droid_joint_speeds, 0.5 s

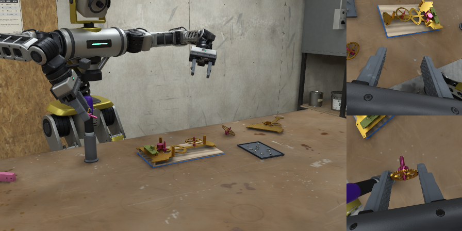R joints 106 68 -109 92 -61 68 -31, 480 -300 193, 15 46 -88, 76 -62 -19, 39. L joints 71 92 -68 118 -60 51 -26, 414 280 243, 42 -62 -66, -72 -67 17, 52. Torso joints 369. Base. Camera 1382 -829 450, -69 68 -25, 70 71 -1

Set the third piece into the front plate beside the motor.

[-0.07, -0.33, 0.17, 0.05, 0.38, -0.05, -0.31, 0.74, -0.24, -0.25, -0.14, -0.06, 0.55, -0.45, -0.94, 0.53, -0.001, 0.000, 0.000, 0.000]
